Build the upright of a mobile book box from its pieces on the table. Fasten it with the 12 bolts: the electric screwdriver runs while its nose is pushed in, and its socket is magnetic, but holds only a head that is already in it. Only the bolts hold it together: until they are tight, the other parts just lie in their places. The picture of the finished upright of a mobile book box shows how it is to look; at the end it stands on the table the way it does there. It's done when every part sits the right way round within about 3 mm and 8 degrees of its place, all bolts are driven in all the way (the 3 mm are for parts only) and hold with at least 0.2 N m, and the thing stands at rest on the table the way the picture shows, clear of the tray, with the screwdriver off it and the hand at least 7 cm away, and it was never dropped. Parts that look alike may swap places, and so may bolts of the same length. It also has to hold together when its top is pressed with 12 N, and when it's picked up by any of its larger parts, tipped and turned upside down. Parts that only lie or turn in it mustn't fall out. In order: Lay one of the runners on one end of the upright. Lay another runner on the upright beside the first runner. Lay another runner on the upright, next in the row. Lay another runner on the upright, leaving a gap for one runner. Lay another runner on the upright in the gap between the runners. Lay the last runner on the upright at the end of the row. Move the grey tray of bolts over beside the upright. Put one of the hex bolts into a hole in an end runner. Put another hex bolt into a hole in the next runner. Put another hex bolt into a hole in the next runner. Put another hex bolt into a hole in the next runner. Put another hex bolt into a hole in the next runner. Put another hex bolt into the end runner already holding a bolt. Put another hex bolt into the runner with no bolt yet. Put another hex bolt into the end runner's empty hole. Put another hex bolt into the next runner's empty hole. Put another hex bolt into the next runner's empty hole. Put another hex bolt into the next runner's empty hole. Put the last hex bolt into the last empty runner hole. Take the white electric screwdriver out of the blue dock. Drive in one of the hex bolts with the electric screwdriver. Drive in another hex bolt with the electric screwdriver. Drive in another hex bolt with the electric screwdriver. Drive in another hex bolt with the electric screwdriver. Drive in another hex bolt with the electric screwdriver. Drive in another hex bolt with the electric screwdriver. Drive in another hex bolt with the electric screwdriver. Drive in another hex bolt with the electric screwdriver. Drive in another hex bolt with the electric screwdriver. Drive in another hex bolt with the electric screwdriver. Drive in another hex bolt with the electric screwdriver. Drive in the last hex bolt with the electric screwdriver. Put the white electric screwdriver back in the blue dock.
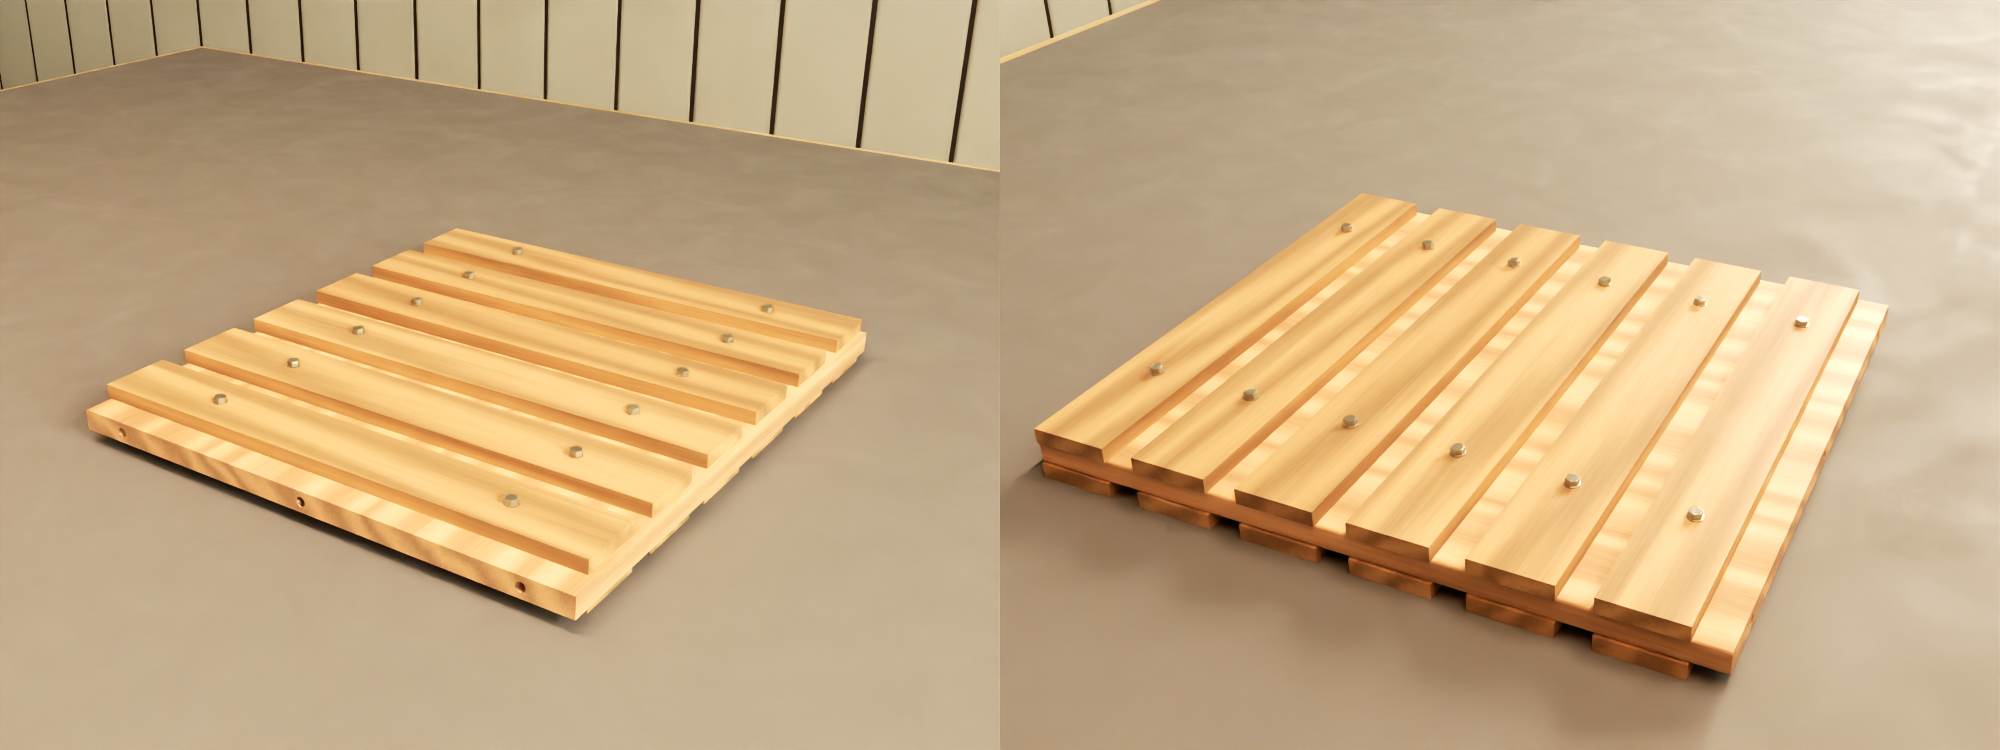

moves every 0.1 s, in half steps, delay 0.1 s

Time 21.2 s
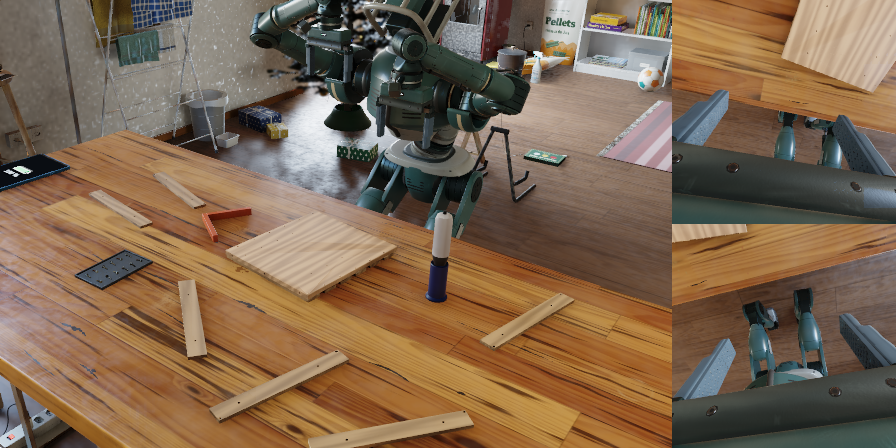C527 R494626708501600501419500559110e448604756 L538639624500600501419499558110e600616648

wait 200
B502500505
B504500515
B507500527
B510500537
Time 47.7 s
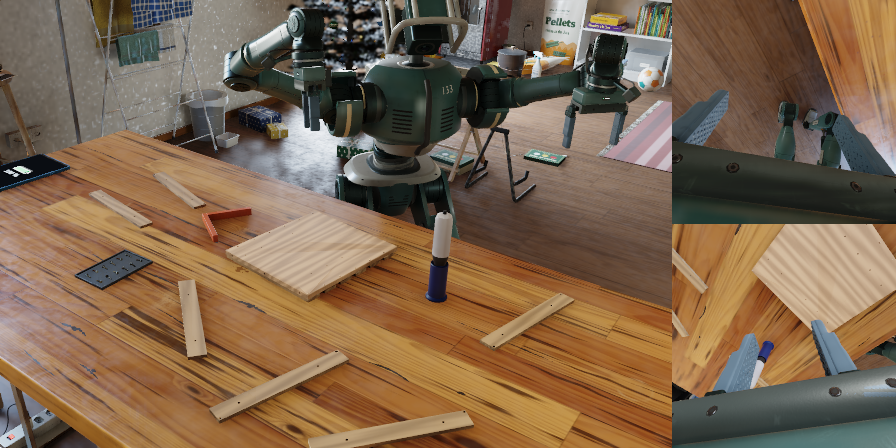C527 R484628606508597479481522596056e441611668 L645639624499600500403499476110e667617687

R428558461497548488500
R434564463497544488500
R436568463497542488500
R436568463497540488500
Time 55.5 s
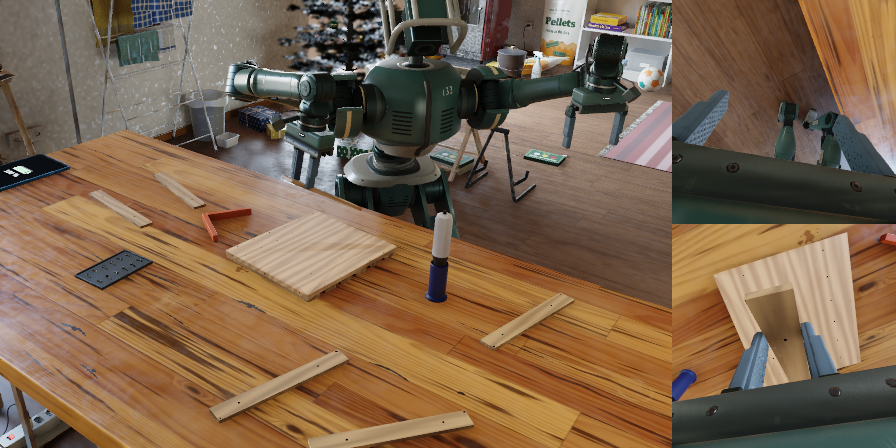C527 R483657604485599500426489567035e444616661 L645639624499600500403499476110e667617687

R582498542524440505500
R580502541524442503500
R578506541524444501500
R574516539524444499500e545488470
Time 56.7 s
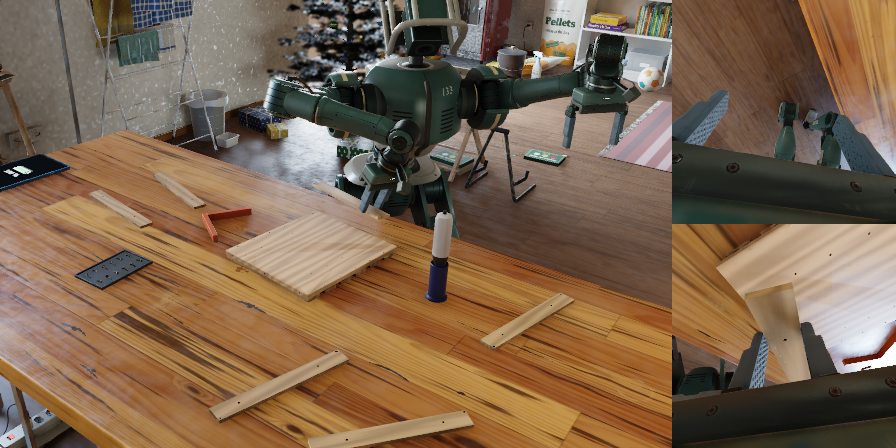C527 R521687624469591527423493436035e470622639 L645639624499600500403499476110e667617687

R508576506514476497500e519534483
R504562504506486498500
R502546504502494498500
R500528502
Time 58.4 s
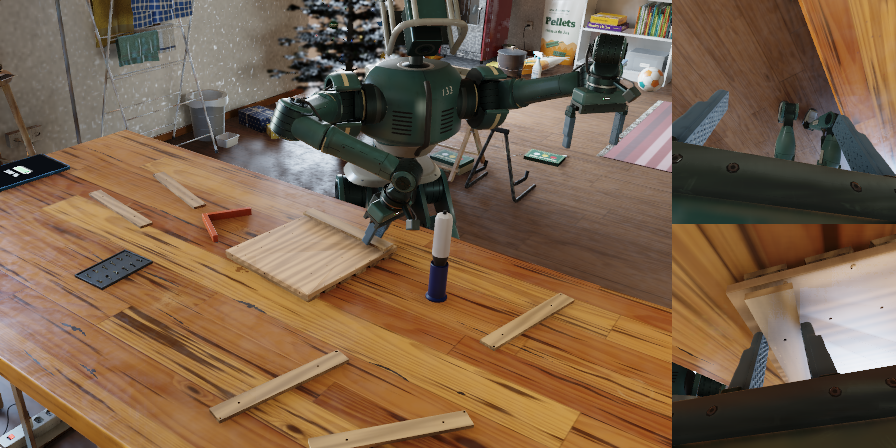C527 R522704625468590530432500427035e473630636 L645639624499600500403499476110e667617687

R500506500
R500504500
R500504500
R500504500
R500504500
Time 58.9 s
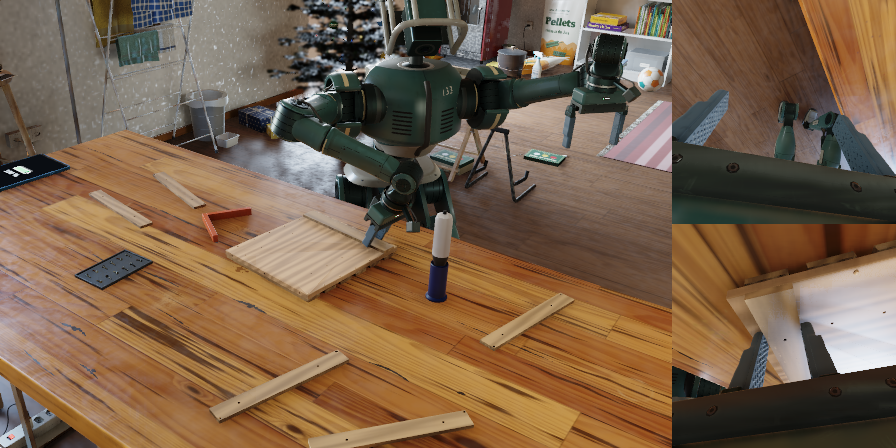C527 R522705625468590530432500427035e474631635 L645639624499600500403499476110e667617687

hold
hold
R500502498500500500500
hold
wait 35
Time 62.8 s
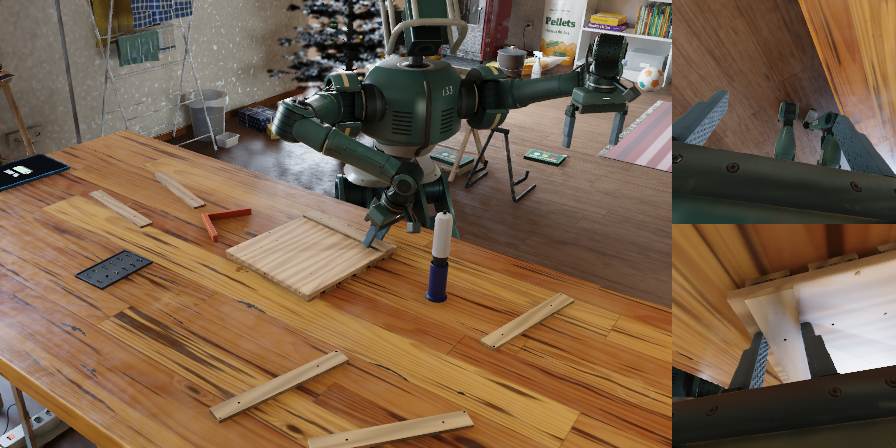C527 R522705625468590530432500426035e474631635 L645639624499600500403499476110e667617687

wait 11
R500502498500500500514
R500502498500500500507
hold
R500500502
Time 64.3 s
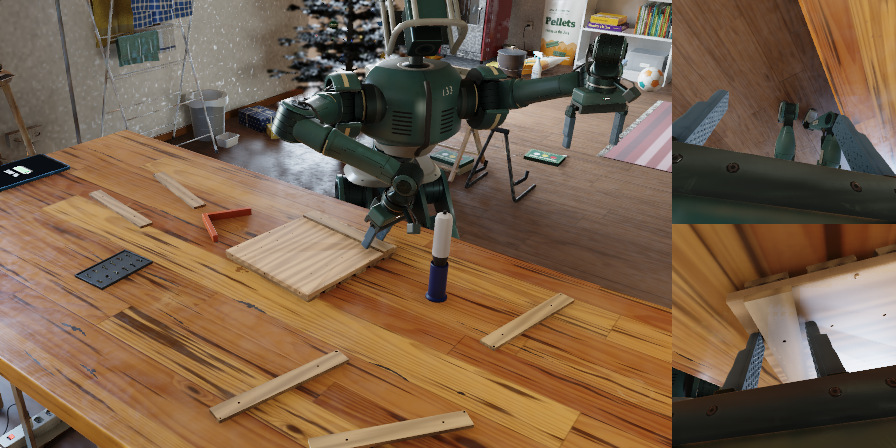C527 R522705625468590530432500426042e474631635 L645639624499600500403499476110e667617687

R500496502
R500482500
R500464500
R502446500
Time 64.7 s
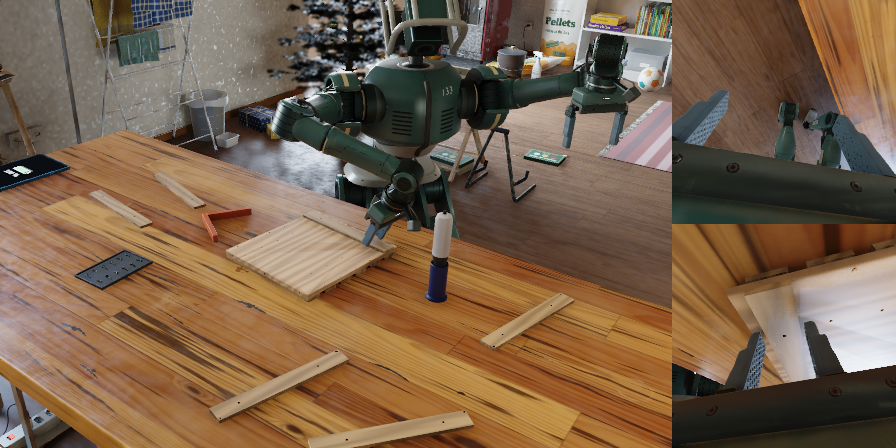C527 R522703625468590530432500426042e474631635 L645639624499600500403499476110e667617687

R502438500e496468510
R500450500
R500468502
R500486500
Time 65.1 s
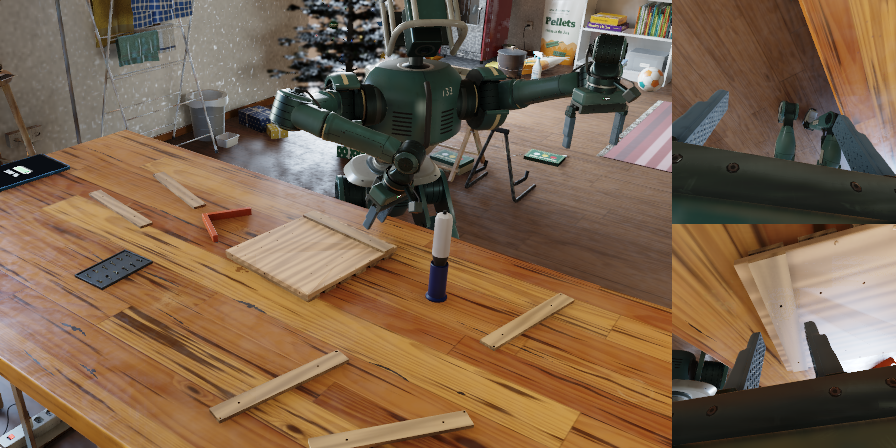C527 R522691625468590530432500426042e473625637 L645639624499600500403499476110e667617687

R500496500
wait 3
B500500499
B499497491
B498493475
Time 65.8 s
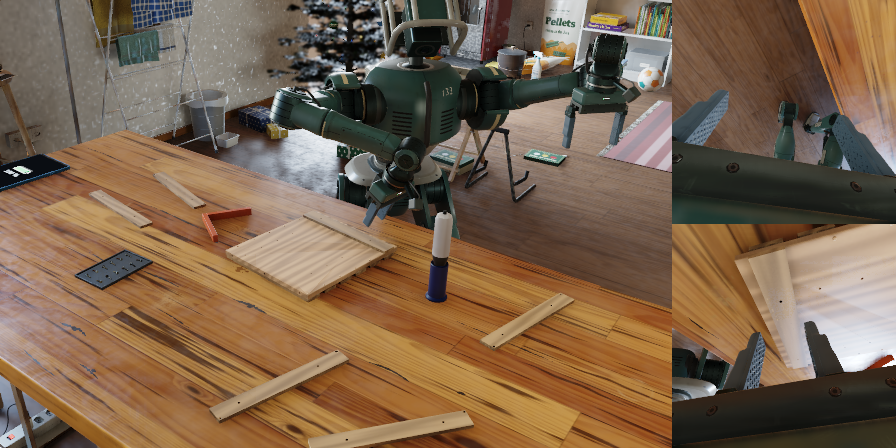C527 R522690625468590530432500427042e473625637 L645639624499600500403499476110e667617687

B496489458
B495486445
B494483437
B494483435
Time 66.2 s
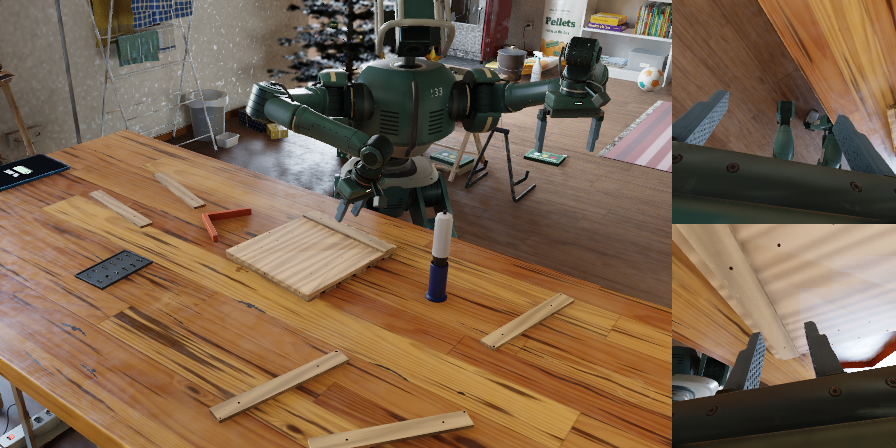C527 R502690631472590534423500437042e458625648 L624639613499600500401499489110e656617675

B494484439
B495486448
B496490461
B498495477
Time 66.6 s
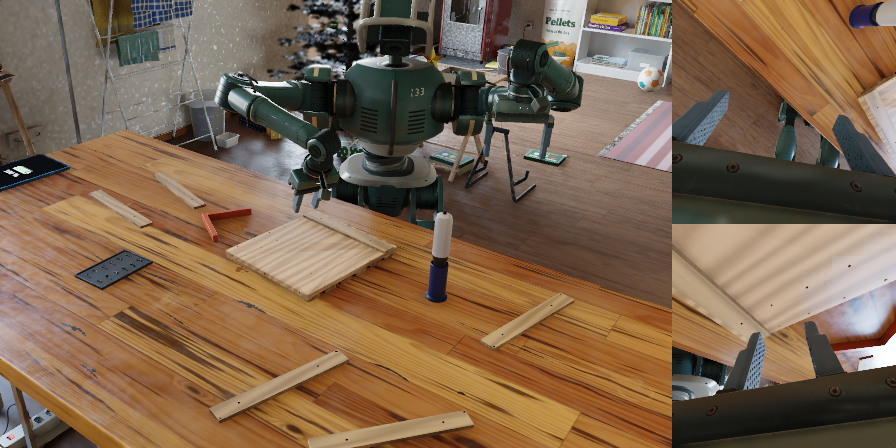C527 R478691642479590539413500451042e436625667 L594639603500600501400500507110e636617658

hold
hold
hold
hold
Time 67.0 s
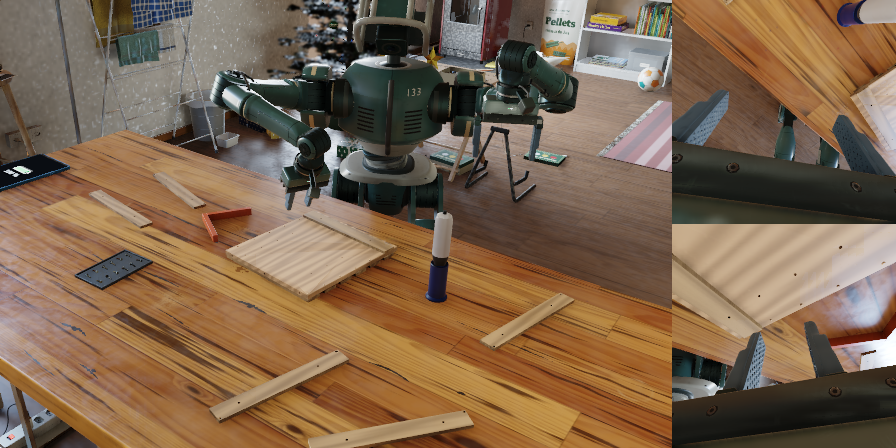C527 R475690644480590539412500453042e433625672 L591639602500600501400500509110e632617655

hold
hold
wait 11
R500490500
R498470502500502500500
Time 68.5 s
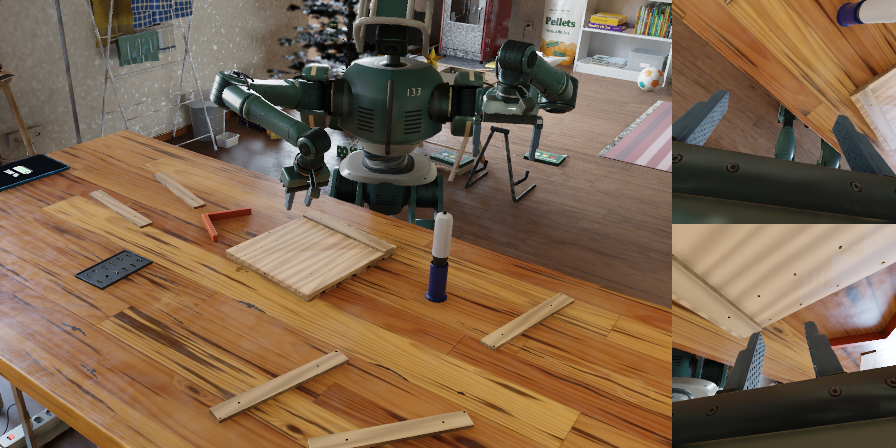C527 R475690644479590539412500453042e433625672 L591639602500600501400499509110e632617655

R482460503496512506514
R456462504491532514500
R434476507489546522500
R423494511487554523500
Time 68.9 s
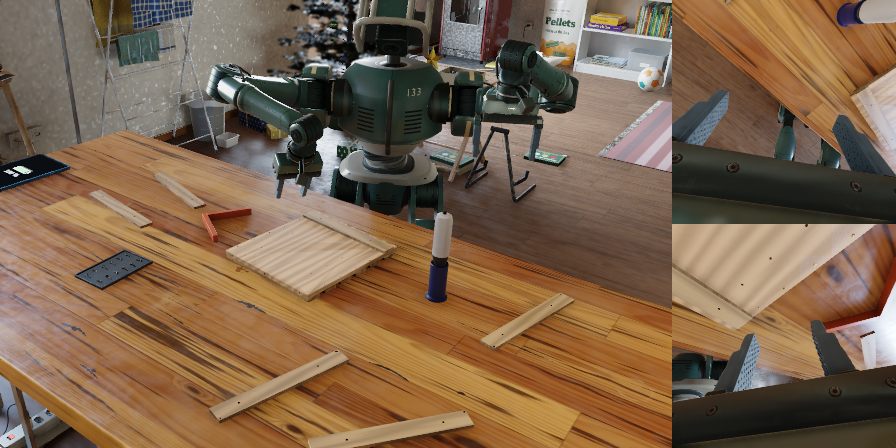C527 R469682645480590538405492468056e430621676 L591639602499600501400499509110e632617655

R421506513485556525500e462496546
R419510513483558525500
R419510511483558525500
R419510511485558525500
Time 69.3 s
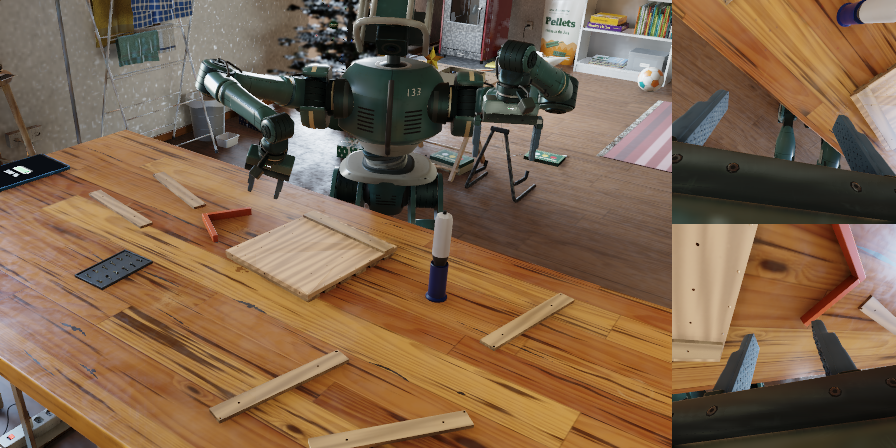C527 R452684648479591536404473512056e421621686 L591639602499600501400499509110e632617655

R417510510485556523500e472506545
R417512512485556523500
R417512510483556523500
R417512510483558523500
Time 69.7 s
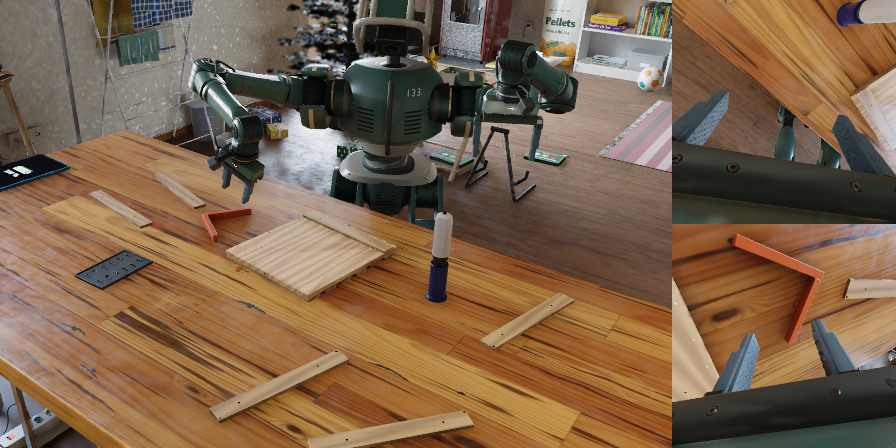C527 R434686650479591535425462554056e414623696 L591639602499600501400499509110e632617655

R418510508483558523500
R420508509483556523500
R420508509483556523500e487510531
R420508509483558521500
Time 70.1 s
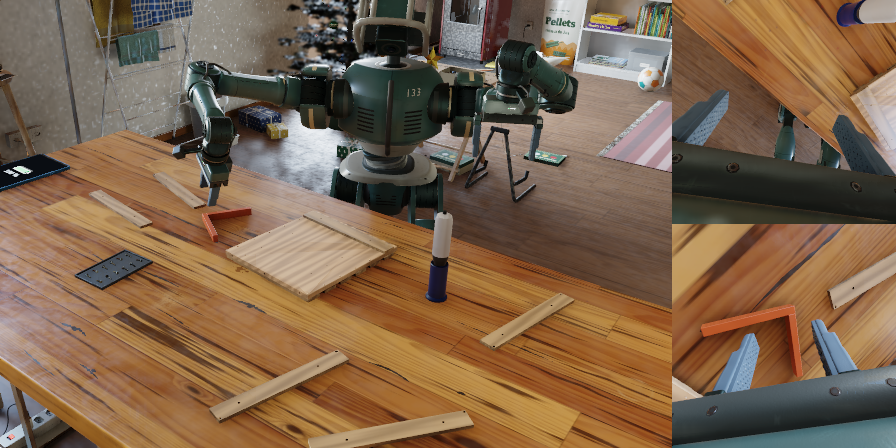C527 R416688652478592532463461584056e410627705 L591639602499600501400499509110e632617655

R420508509481558521500
R419510511481556521500
R419512511481556521500
R419510513483558521500
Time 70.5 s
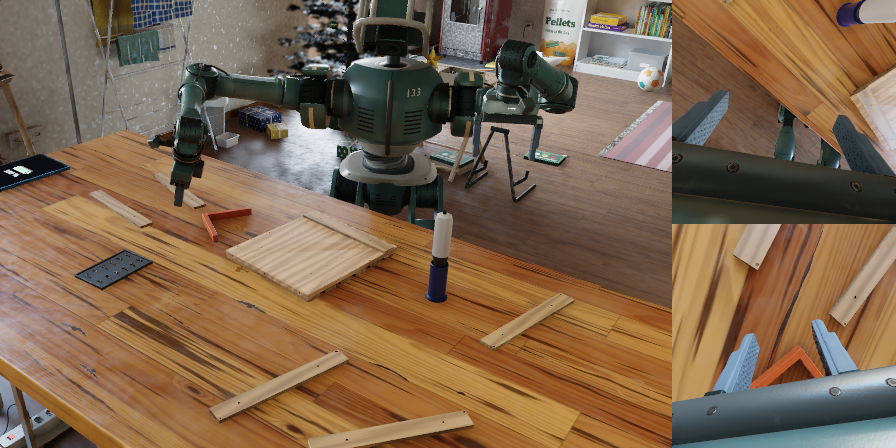C527 R398690654477593529509472596056e407630711 L591639602499600501400499509110e632617655

R417508512483558521500
R415508510481558521500
R422514509481554519500e496522508
R430522507483548517500
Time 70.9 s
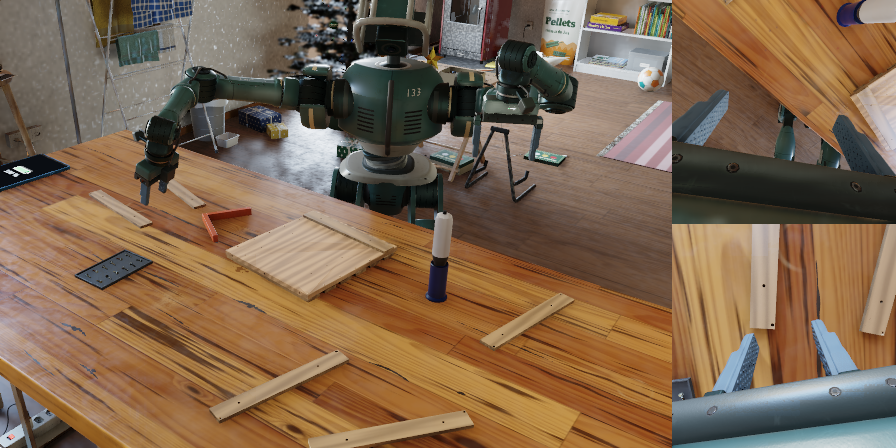C527 R380692656476593527553489584056e406633714 L591639602499600501400499509110e632617655

R448530506487534511500
R474534503494518506500
R494528502
R500514500500500502500
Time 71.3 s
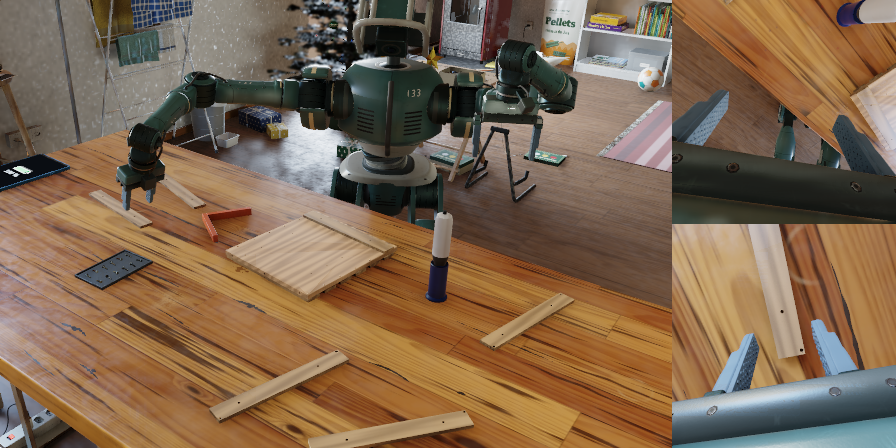C527 R371699657475593526571499571056e405637714 L591639602500600500400499509110e632617655

hold
hold
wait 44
R496502504
R487508513
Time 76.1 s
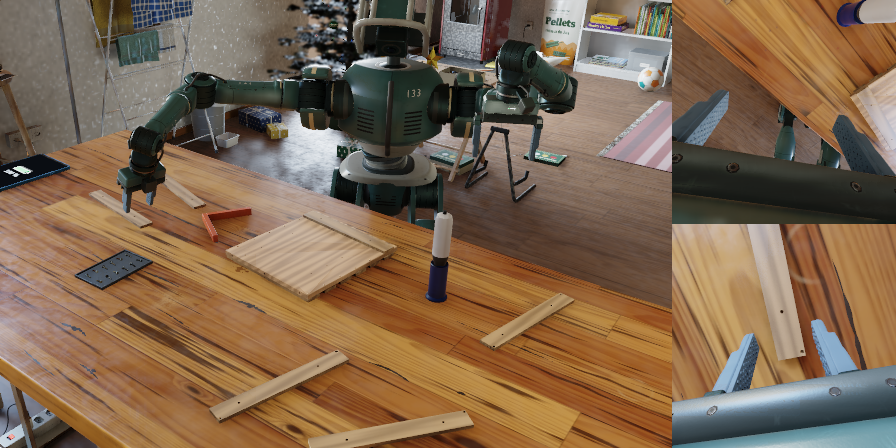C527 R371700657475593526570500571056e405637714 L591639602500600501400499509110e632617655

R477514523
R466520535
R462526536
R467530531
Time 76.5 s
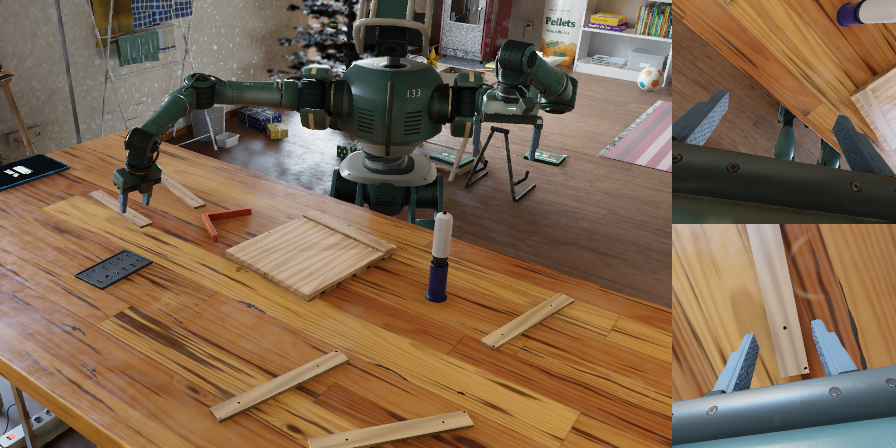C527 R367703662475593526570499571056e405639717 L591639602499600501400499509110e632617655

R479528519
R492524510
R498518502
hold
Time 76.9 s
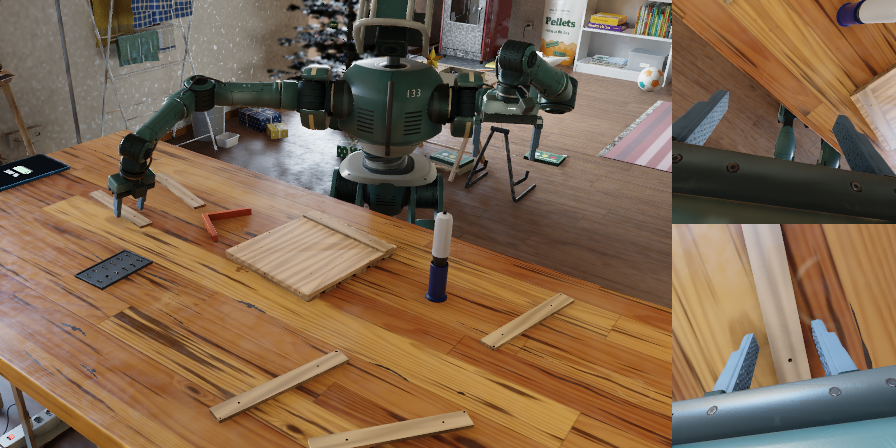C527 R362709667475593526570499571056e404641719 L591639602499600501400499509110e632617655

hold
R500500500500500500460
R500500500500500500460
R500500500500500500460
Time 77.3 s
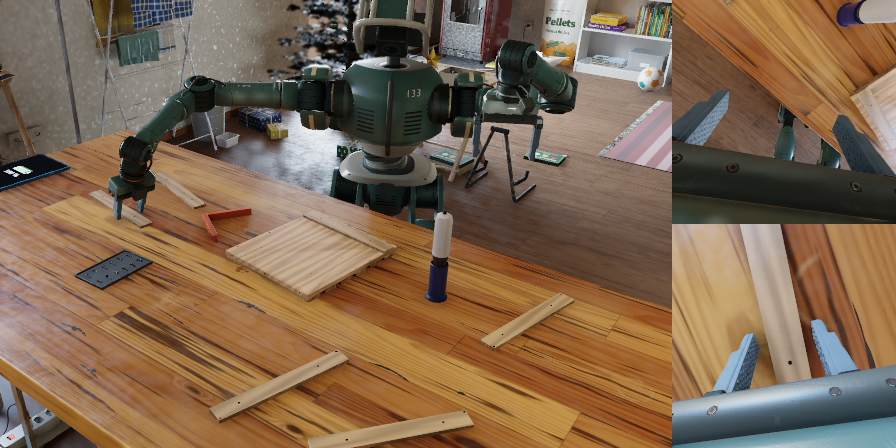C527 R362710667475593526570499571054e404641719 L591639602500600501400499509110e632617655

R500500500500500500460
R500500500500500500464
hold
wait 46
R500496500
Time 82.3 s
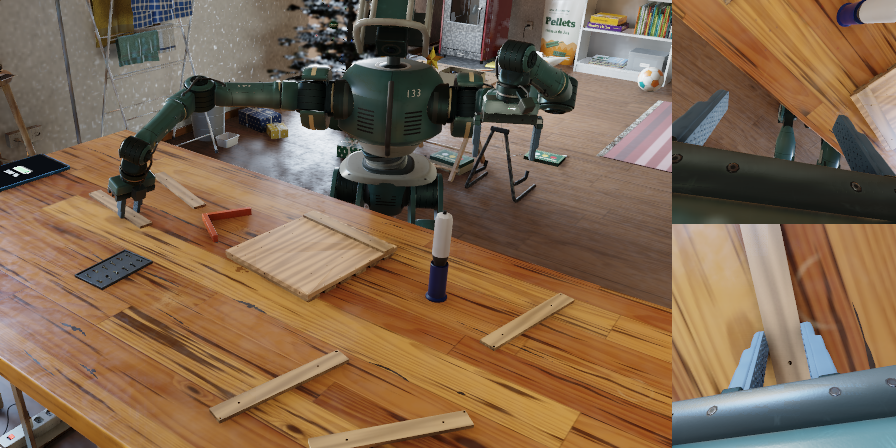C527 R362710667475593526570499571035e404641719 L591639602500600501400499509110e632617655

R502480500
R508460498500502498500
R530444491500510490500
R557442484501518484500 Le504492502
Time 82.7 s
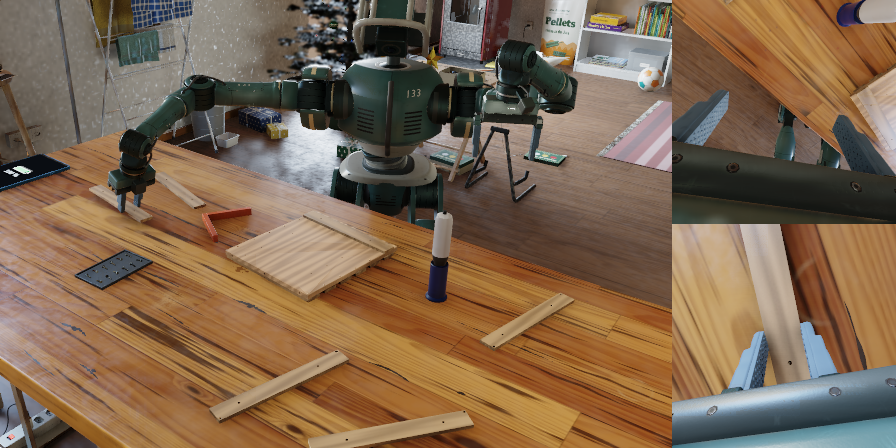C527 R363704666476594526571498570035e404641720 L591639602500600501400499509110e632617655

R583458478503526478500e503488476
R601474474505532472500 Le504490506
R605484475509534470500
R607482473509534470500
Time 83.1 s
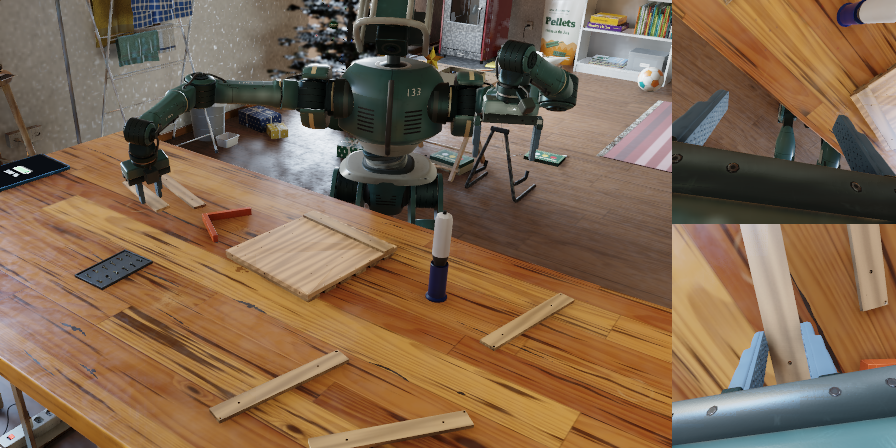C527 R382696661499595531583483554035e405638716 L591639602500600501400500509110e632616656

R607484473511534468500
R607482471511534468500
R607478469513534471500
R608476467515534471500
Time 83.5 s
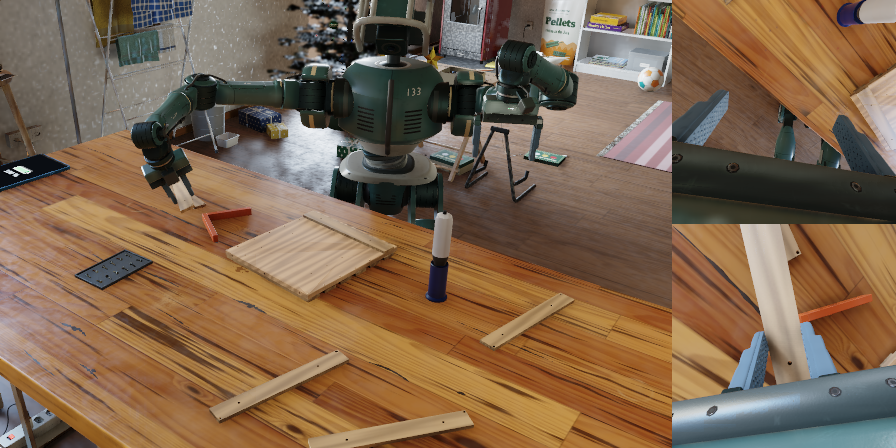C527 R406692655528589535587461530035e406637709 L591639602500600501400500509110e632616656

R606478467517534471500
R604480466517532471500 L498502502500498502460
R607480469519530471500e509500476 L488510503501492512460e508500506
R609478471521530469500 L474520503503486522460
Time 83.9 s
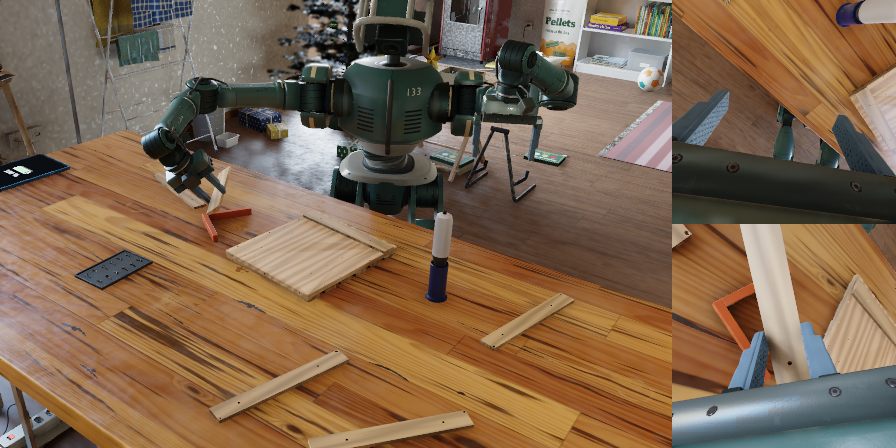C527 R429686648554576536581441503035e409637703 L590639602498600501400498508105e633616656

R609476469523530469500 L460528504507476534460e524520507
R608478467523528471500 L450536508512470545465
R608478465523528471500 L445540512516468549500
R608478465525526469500 L445540514518468549500
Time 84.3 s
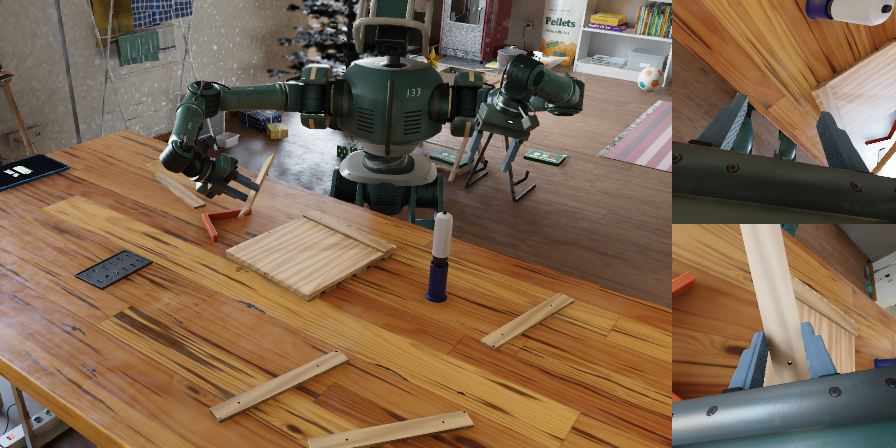C527 R452681641576556534564427476035e411638697 L581646604471595504405471488069e637620657

R602478464527524469500 L445538514520470549500
R600478466527524469500e513512473 L447536512522472549500
R600474466529522469500 L447536512526474549500
R600470464529520469500 L447536512528474549500
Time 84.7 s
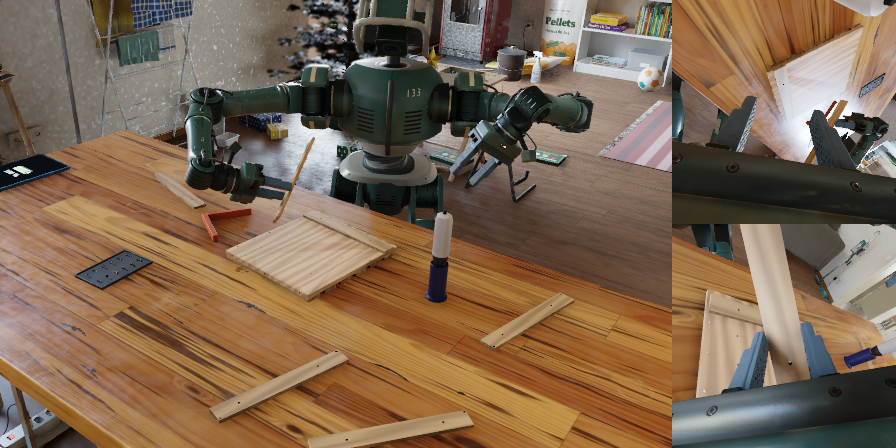C527 R474676634591530528540422452035e413641692 L569654607438578507426444462056e645631660

R602472462529518469500 L448536510532476549500
R604472464529518467500 L448534510534480550500
R600472464529516467500e526524465 L448532510534484548500
R596472466531514467500 L449530512534486548500
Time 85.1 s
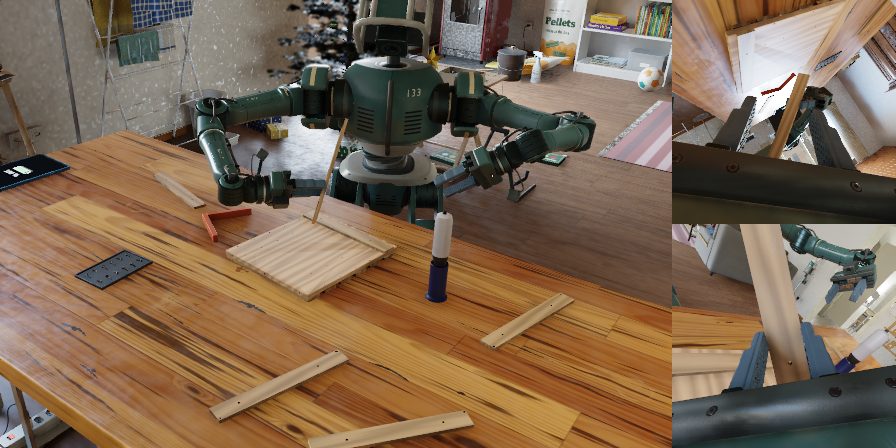C527 R496669627598502520516429431035e418646685 L557662609413548510457435437056e650644662

R594476464531512467500 L453532512536488548500
R594478464529510467500 L453532512538490546500
R587484470523508473500 L448526510532494539500
R575490479517506481500e537524470 L446520510525498531500
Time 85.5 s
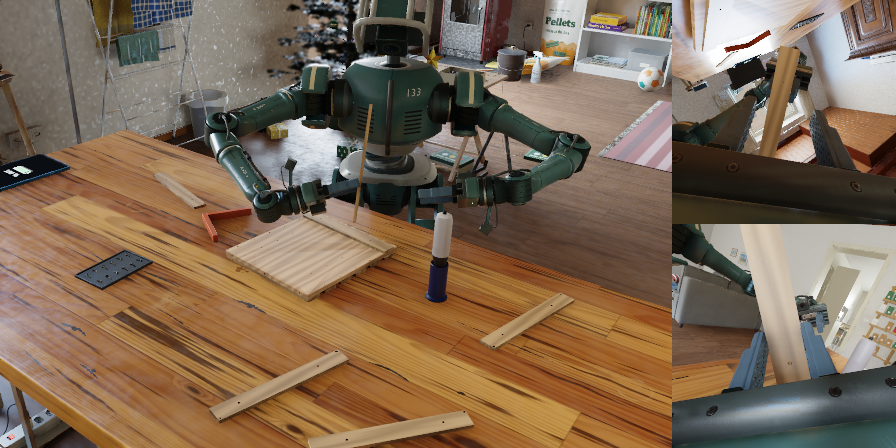C527 R517663619596476511495444417035e425653676 L546668611401513510484445418056e649659663

R555496488508504490500 L454510508515500519500
R536500494 L468504505
R518502497502502500500 L484500501
L496500500500500500500
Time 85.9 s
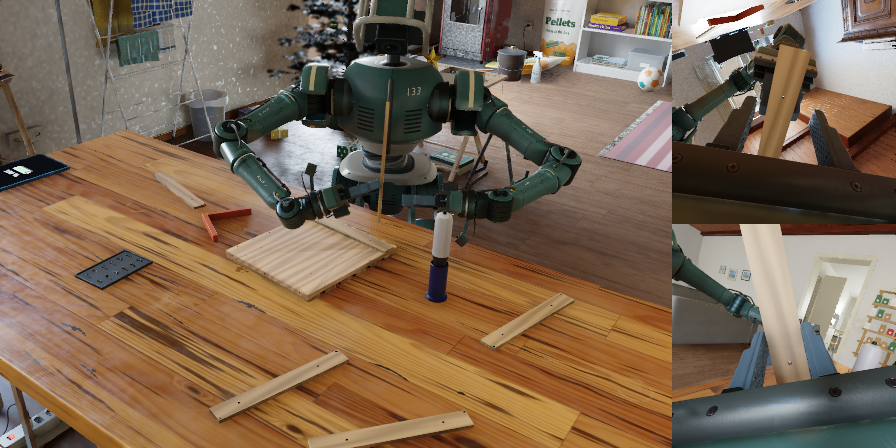C527 R527662617595469507490449414035e432657671 L538670612401500511490451413056e644667661

hold
L500500500
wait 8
L498500500
L486500501
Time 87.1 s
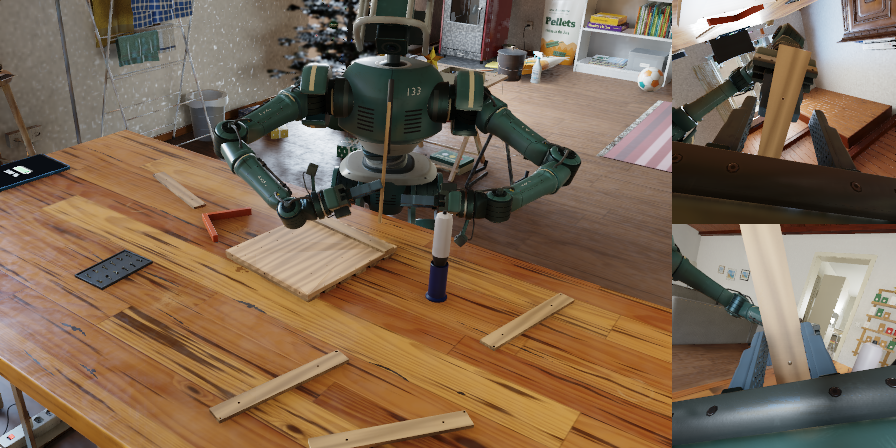C527 R528662617595469507490450414035e432657671 L538670612401500511491451413056e643667661

L472502503
L460502506500502502500
L456502506
L464502504
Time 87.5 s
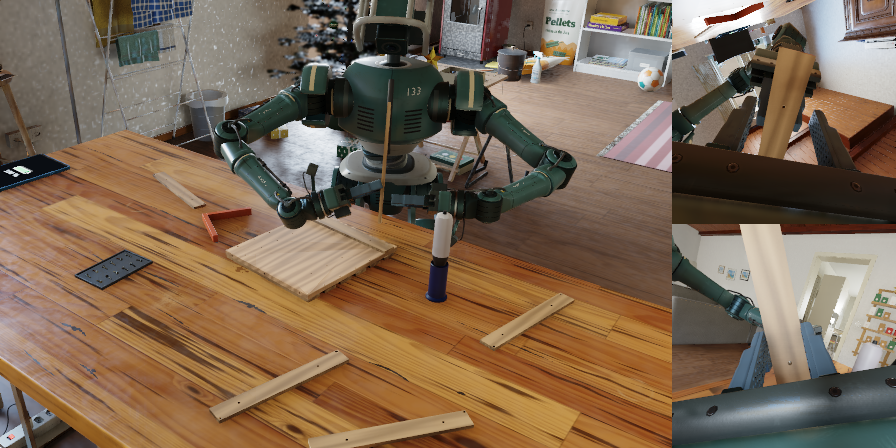C527 R528662617595469507490450414035e432657671 L531670613401500512490451413056e640668659

L474500503
L486498501
hold
L500500502
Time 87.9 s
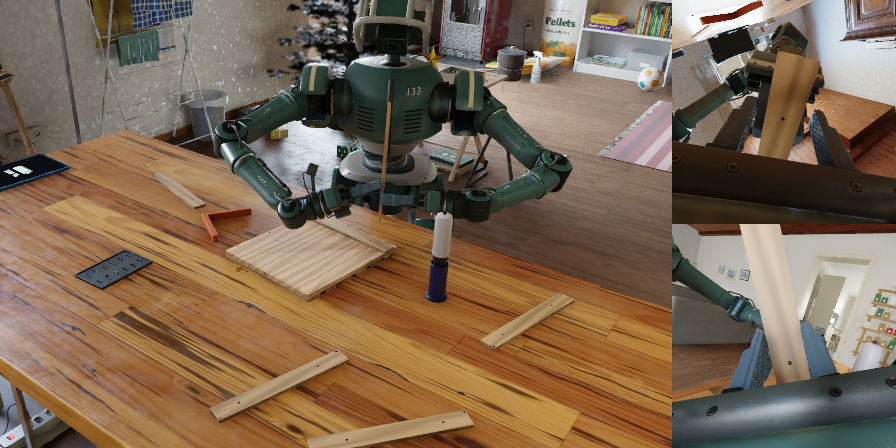C527 R528662617595469507490450414035e432657671 L526670614401500511490451413056e637669657

L500500502500500500460
L500500500500500500460
L500500500500500500460
L500500500500500500460
R500500500 L500502500500502500464
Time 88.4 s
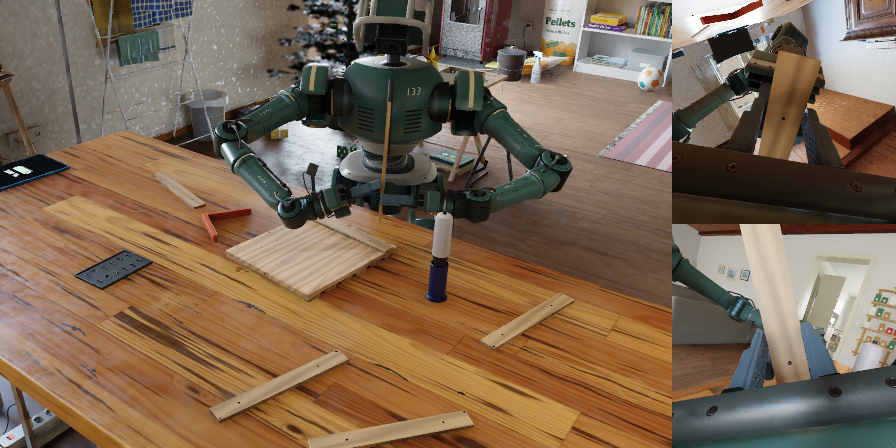C527 R528662617595469507490450414035e432657671 L526670614401499511490451413036e637669657

hold
hold
L500500502
hold
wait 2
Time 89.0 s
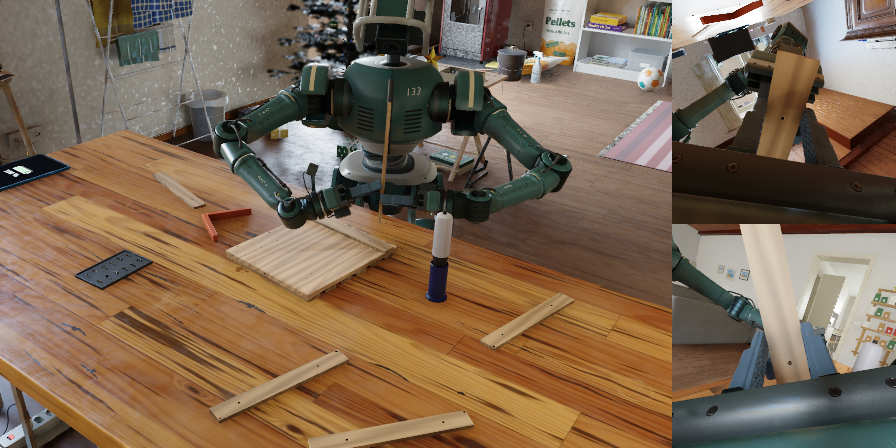C527 R528663617595469507490450414035e432657671 L526670614401499512490451413036e637669657

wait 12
R500500500500500500519
hold
L500500500
hold
R500500500
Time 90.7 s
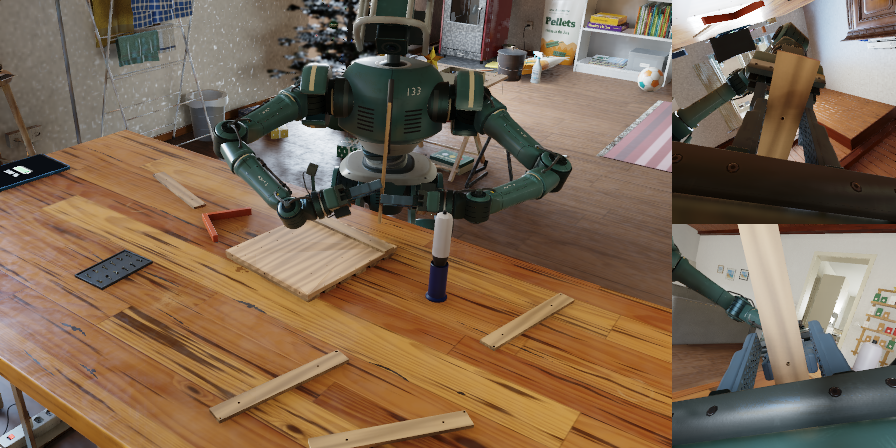C527 R528662617595469506490450414054e432657671 L526671614401500512490451413036e637669657

R484500503 L516498497
R464500506 L532500495500498498500
R441502511498500504500 L528512497497500480500e522462501
R425504519497498512500 L510526500494502460500
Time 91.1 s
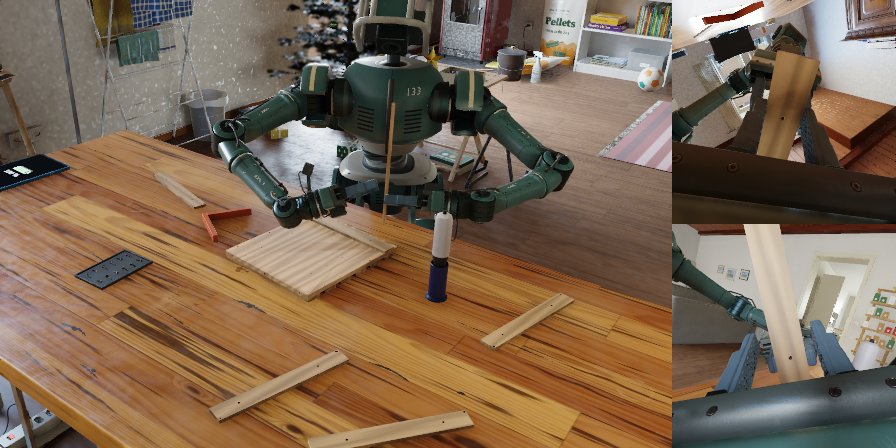C527 R524662618595469506490450414054e430657673 L529671613401500512490451413036e639668658

R415512530499498526500 L488532501490500446500
R412520538496500540500 L474534503489500439500
R412526546496500550500e447436568 L468534505487502437500
R412530548496500556500 L470536503487502435500
